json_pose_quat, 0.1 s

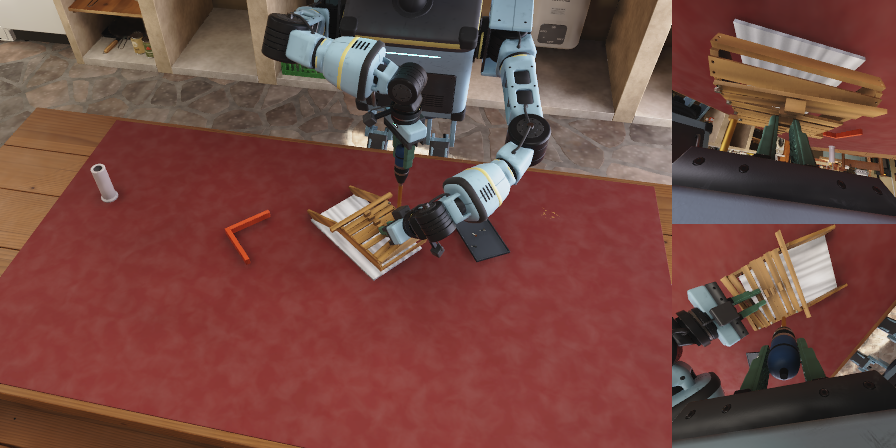R 462 37 269, 0 0 -100, -77 -64 0, 36. L 542 19 103, -44 -56 -70, 78 -62 0, 17. Base. Camera 1561 153 1241, -65 -17 -74, -22 97 -3
{"right": {"position": [0.462, 0.037, 0.269], "rotation": [0.001, -0.905, 0.426, -0.001], "gripper": 0.036}, "left": {"position": [0.542, 0.019, 0.103], "rotation": [0.170, 0.830, 0.401, -0.349], "gripper": 0.017}, "base": [0.000, 0.000, 0.000]}

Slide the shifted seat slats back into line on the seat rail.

{"right": {"position": [0.472, 0.048, 0.284], "rotation": [0.000, -0.905, 0.426, 0.000], "gripper": 0.026}, "left": {"position": [0.543, 0.021, 0.102], "rotation": [0.170, 0.831, 0.402, -0.346], "gripper": 0.000}}
